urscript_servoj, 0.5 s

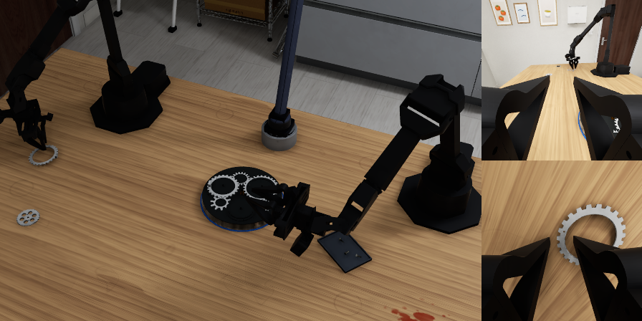R joints -31 3 130 5 53 22, 300 -596 17, -6 11 -99, 82 57 1, 30. L joints 25 20 109 107 71 43, 415 104 204, 0 -100 1, -100 0 -10, 30. Camera 1323 502 1231, -66 -31 -68, -41 91 -1
servoj([-0.5335, 0.0489, 2.2772, 0.0837, 0.9276, 0.3791]) # right
rq_move(141) # right
servoj([0.4302, 0.3431, 1.9084, 1.8602, 1.2478, 0.7418]) # left
rq_move(138) # left

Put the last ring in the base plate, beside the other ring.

servoj([-0.5385, 0.0575, 2.2827, 0.0867, 0.9039, 0.3804]) # right
rq_move(206) # right
servoj([0.4301, 0.3429, 1.9084, 1.8601, 1.2478, 0.7393]) # left
